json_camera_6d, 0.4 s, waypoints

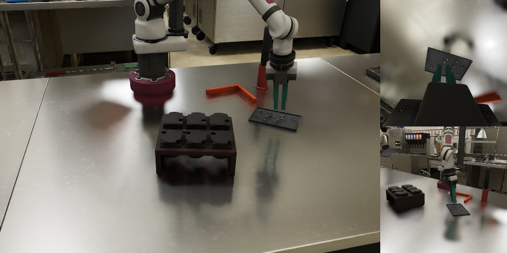R 267 -64 1029, 12 77 62, -96 -5 26, 10. Camera 531, 1 -86 -51
{"arm": {"position": [0.267, -0.064, 1.029], "rotation": [-0.232, 0.632, -0.739, -0.965, -0.053, 0.257], "gripper": 0.010}}

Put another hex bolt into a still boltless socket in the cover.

{"arm": {"position": [0.322, -0.055, 1.074], "rotation": [-0.004, 0.429, -0.903, -1.000, -0.002, 0.004], "gripper": 0.010}}
